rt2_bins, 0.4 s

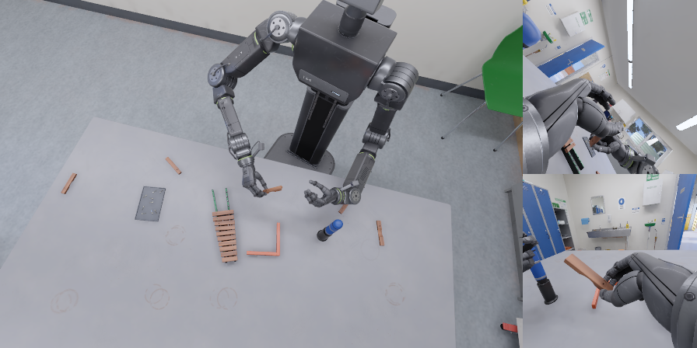R 504 7 162, -3 79 -62, 94 23 24, 12, tips 14 29 104, 19 54 105, 5 53 105, -9 36 47, -18 35 43. L 434 147 246, 5 -92 38, -96 -15 -23, 32, tips 13 -17 105, 20 -61 105, 5 -61 106, -9 -34 55, -18 -33 50. Base. Camera 837 147 1137, -36 -18 -92, -54 84 5

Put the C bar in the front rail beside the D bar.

0 163 84 99 70 121 133 255 128 128 128 128 128 128 128 128 128 128 128 128 128 128 128 128 128 128 128 128 128 152 128 128 128 128 128 128 128 128 128 128 128 128 128 128 128 128 128 128
